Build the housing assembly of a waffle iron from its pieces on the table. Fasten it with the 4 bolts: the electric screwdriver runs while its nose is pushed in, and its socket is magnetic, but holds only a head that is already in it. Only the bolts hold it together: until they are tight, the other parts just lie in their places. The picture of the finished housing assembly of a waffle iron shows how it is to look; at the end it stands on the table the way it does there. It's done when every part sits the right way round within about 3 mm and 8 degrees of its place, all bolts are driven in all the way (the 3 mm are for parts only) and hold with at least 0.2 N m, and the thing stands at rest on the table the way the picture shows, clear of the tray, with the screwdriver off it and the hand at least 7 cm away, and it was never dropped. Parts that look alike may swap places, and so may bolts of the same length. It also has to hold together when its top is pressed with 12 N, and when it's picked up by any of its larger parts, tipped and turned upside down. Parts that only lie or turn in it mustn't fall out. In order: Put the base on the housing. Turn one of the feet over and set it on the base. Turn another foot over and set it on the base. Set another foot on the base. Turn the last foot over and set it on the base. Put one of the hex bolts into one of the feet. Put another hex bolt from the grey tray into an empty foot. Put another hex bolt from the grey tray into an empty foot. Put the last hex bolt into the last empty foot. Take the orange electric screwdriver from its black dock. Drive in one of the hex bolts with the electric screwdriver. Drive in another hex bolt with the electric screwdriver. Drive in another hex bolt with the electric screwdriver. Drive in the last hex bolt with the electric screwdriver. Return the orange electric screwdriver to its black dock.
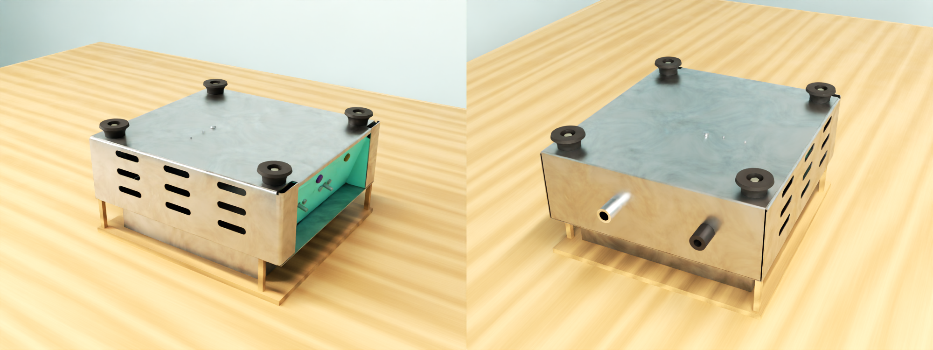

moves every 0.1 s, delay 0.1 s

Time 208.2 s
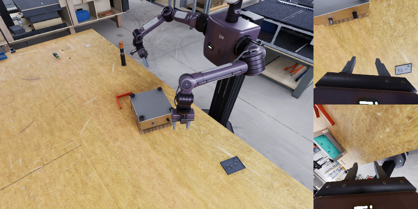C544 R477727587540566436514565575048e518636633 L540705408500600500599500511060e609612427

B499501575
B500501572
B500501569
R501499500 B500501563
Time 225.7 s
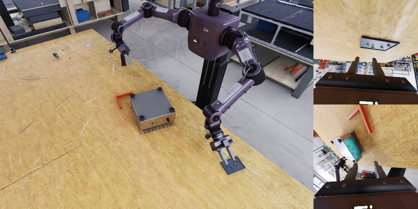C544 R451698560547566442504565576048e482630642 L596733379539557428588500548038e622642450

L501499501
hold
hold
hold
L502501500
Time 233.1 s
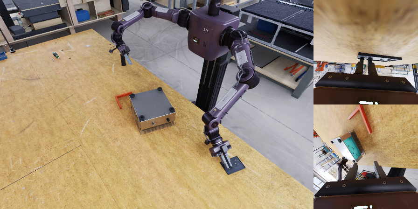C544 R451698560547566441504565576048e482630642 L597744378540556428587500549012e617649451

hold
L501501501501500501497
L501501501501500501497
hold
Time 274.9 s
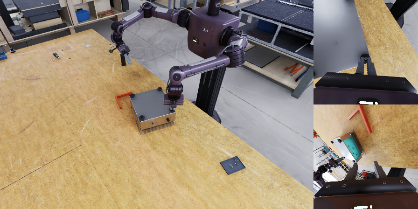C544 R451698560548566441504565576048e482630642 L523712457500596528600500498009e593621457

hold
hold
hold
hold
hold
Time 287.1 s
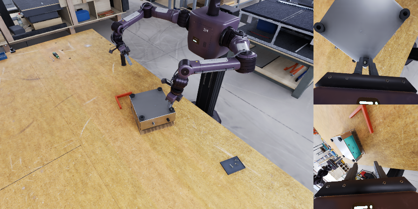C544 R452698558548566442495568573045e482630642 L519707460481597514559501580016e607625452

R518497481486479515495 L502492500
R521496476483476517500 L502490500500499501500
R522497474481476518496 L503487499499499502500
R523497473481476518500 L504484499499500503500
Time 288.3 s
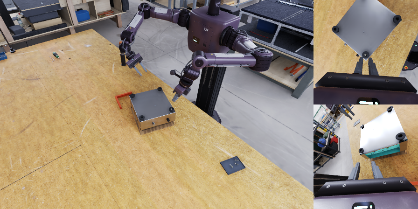C544 R479696525560560447420544459034e478627628 L526694458466594508555513582016e624622451

R518498481481480515500 L508511498499499505500
R514497484483483512500 L506510498499499504500
R510498489487488508500 L504509499499500503500
R506499494491492506500 L502506500
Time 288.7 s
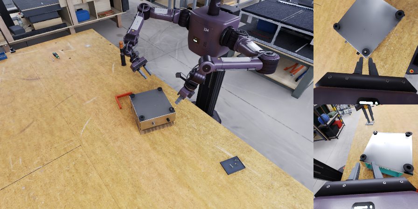C544 R487695515564558449434507425034e477625619 L530699456459591505553519583016e633627451

R503500498 L501503502
R501499500499499501500
hold
hold
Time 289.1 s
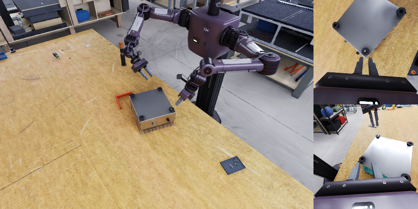C544 R488695514564558449438500421034e477625619 L530700456458591505553520583016e633627451

hold
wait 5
B500501500
B500508504
L501499500 B501521509
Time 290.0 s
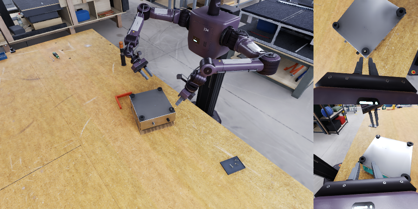C544 R489695513565557450438500421034e478625617 L531700456458591505553520583016e635627450

B502534515
B502544520
B502551523
B502554523
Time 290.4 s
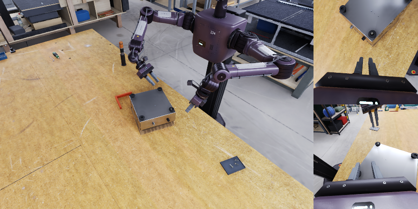C544 R505695491567558454443500418034e487625595 L550701436458591503548520586016e653627438

B502552523
B501546521
B501538517
B501527512
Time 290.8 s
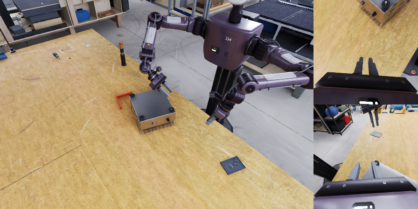C544 R524695468570558458448500414034e499625571 L572701416458591500542520589016e675627425

B501514506
B501507503
B503513506
B505526512
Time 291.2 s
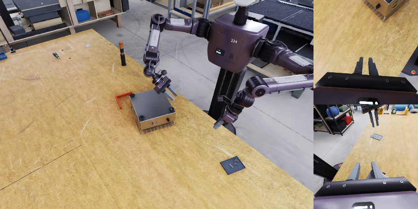C544 R527695463571557459450500414034e502625564 L577700412458591499541520589016e681627421

B507539518
B508548522
B509553524
B509552523
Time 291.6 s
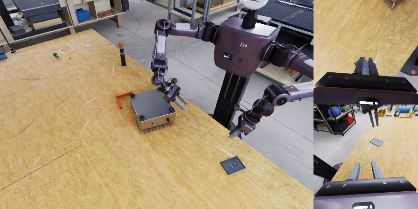C544 R544695442573558463455500411034e510625546 L596701394458591497535520592016e695627412

L497497505499500500500 B508548521
B507540518
B505530514
B503517509
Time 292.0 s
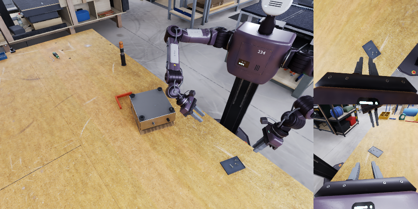C544 R563695421575558468460500408034e523625522 L618700376458591494529520593016e717627399

hold
hold
hold
hold
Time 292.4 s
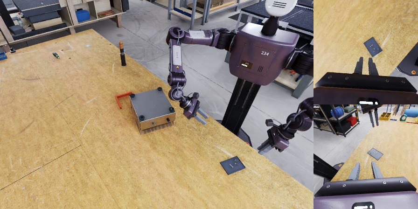C544 R564695419576557468461500408034e526625517 L620700375458591493529520594016e721627397

L504501498
hold
hold
hold
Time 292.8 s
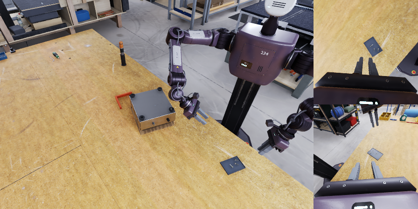C544 R565695418575558469461500408034e526625516 L621700374458591493528520594016e722627397

hold
hold
hold
hold
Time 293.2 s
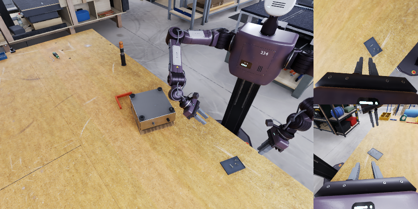C544 R565695418575558469461500408034e526625516 L621700375458591493529520594016e722627397

hold
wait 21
R501500501
R504502498
R509506495
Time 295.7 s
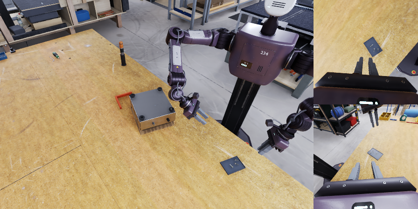C544 R565695418575558469461500408034e526625516 L621700375458591493529520594016e722627397

R516511490
R522516485
R527521481
R530523478
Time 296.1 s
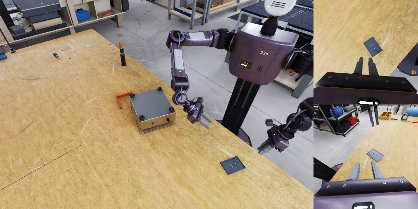C544 R573701412576558469462501408034e528630508 L621700375458591493528520594016e722627397

R531525478
R531525477
R531525477
R530525478
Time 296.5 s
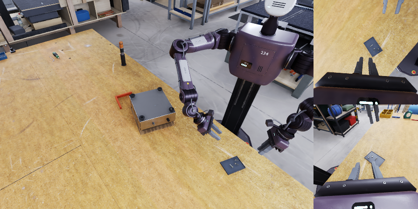C544 R587713401576558469462501408034e534638494 L621700374458591493529520594016e722627397

R530525478
R530525477
R530526478
R528526479
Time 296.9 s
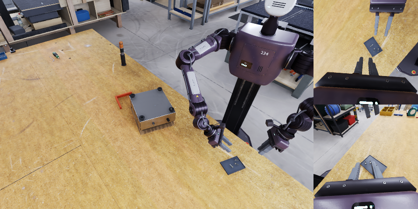C544 R601725391576558469462501408034e544647482 L621700374458591493528520594016e722627397

R522524483
R516522489
R509518494
R504515498
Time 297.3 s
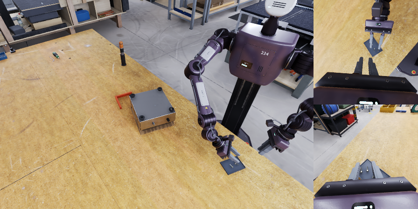C544 R610736384576558469462501408034e554655475 L621700374458591493528520594016e722627397

R501511501
R500506502
R499502501
hold
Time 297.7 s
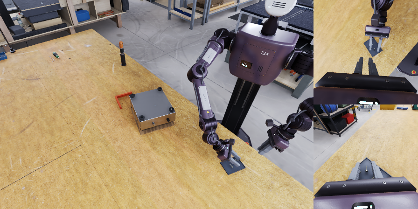C544 R611740383575558469461500408034e556657474 L621700374458591493529520594016e722627397

hold
R500499502
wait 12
R500499502499500500495
hold
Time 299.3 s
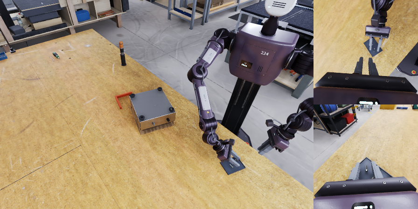C544 R611740383575558469461500408034e556657474 L621700374458591493528520594016e722627397

hold
R499500501
R499501501500500500495
R499502501
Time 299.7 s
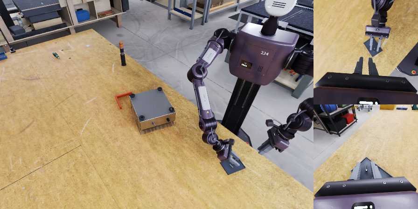C544 R611740383575558468461500408024e556658474 L621700374458591493529520594016e722627397

R499502501500501500500
R500502501
R500501501
hold
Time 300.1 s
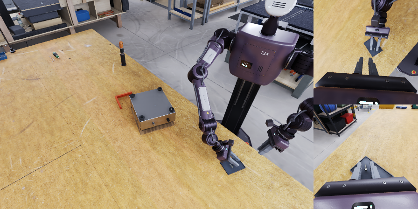C544 R610742383575558468461500408024e557659474 L621700374458591493528520594016e722627397

R500499502500500500503
R500499502500500500495
hold
hold
R500499501500500500495
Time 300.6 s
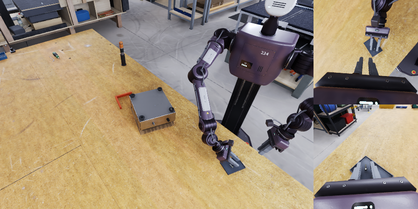C544 R610742383575558468461500408026e557659474 L621700374458591493528520594016e722627397

hold
hold
hold
R500500502
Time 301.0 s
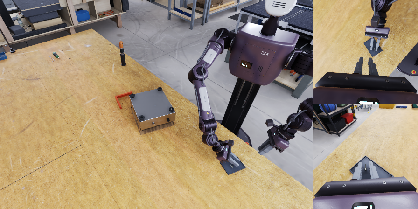C544 R610742383575558468461500408022e557659474 L621700374458591493528520594016e722627397

R500501502499500500495
R500502501
R500503501
R500503502500500500505
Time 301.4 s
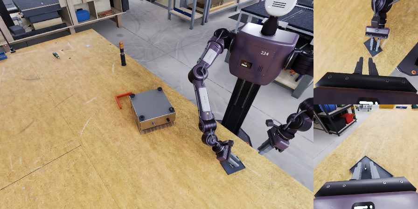C544 R610743382575557467461499408022e558659474 L621700374458591493528520594016e722627397

R499503502
R499502502
R500501502
hold
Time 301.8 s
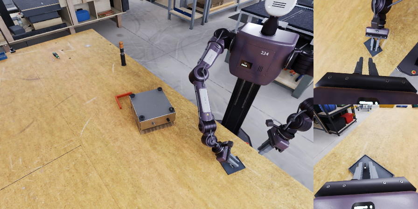C544 R610744382575557467461499408017e559661474 L621700374458591493528520594016e722627397

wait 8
R500501502500500501497
R500501502500500501496
R500501502500500500508
hold
hold
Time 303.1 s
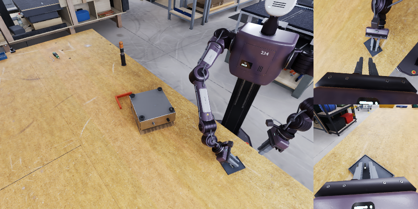C544 R610744382575557467461499408014e559661474 L621700374458591493529520594016e722627397

R500501502501500501497
hold
hold
hold
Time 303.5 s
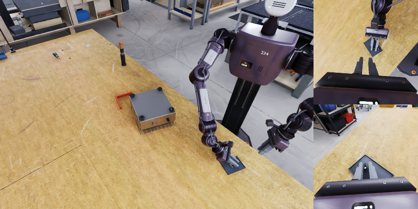C544 R610744382575558468461500408015e559660473 L621700374458591493528520594016e722627397

R500501503500500500508
R500501502500500500497
hold
hold
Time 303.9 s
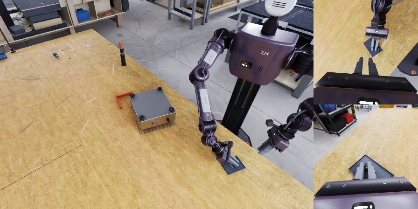C544 R610744382576557468461500408011e559661473 L621700374458591493528520594016e722627397

R500501502500500501497
hold
R499501503500500500497
hold
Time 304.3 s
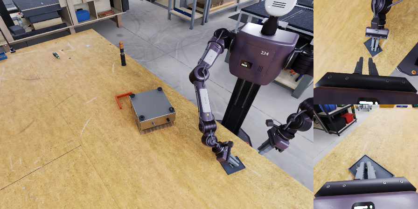C544 R610744382575557468461500408009e559661474 L621700374458591493528520594016e722627397

R500501502500500501497
hold
R500499502500500500500
hold
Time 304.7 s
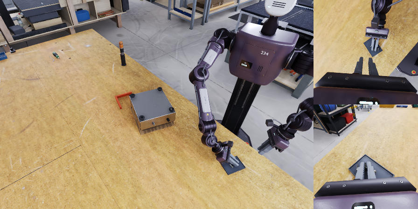C544 R610744382575557468461499408008e559660474 L621700375458591493529520594016e722627397

hold
hold
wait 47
R500498501500500500497
R500495501
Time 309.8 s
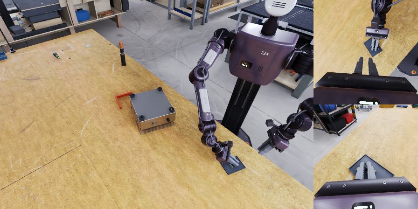C544 R610744383575557468461500408008e559660474 L621700374458591493528520594016e722627397

R499491502500501500504
R497485503503502499500
R495478504506505498500
R490471505511509498500
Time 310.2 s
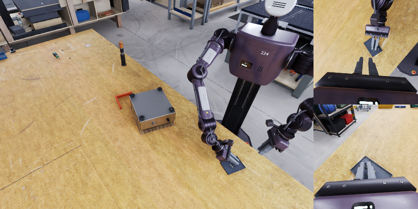C544 R609738383575558467457505410008e554656475 L621700374458591493529520594016e722627397

R485467508516513497500
R480464511521518496500
R475463513524521495500
R471465514524522495500
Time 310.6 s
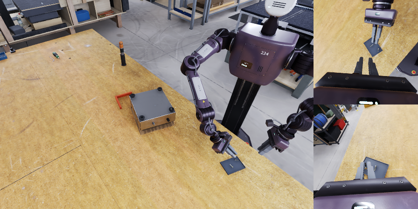C544 R600723387569564466436533430008e543647483 L621700374458591493529520594016e722627397

R468468515524523495500
R465471516524524495500
R463473518523524495500
R461476519521523495500
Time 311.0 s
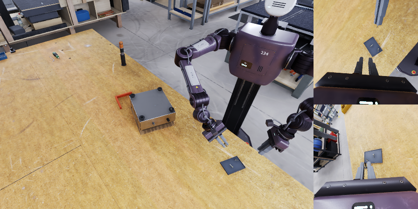C544 R584710394562571467421556474008e535640492 L621700374458591493528520594016e722627397

R459479519520523495500
R457483519520524495500
R456485519519524496500
R457486521518524496500
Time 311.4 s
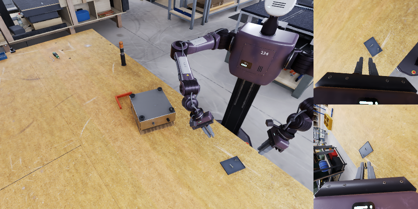C544 R565702402555577467425562522008e531635500 L621700374458591493529520594016e722627397

R457487522517524496500
R456489522516524496500
R456490521515524496500
R455492521515525496500
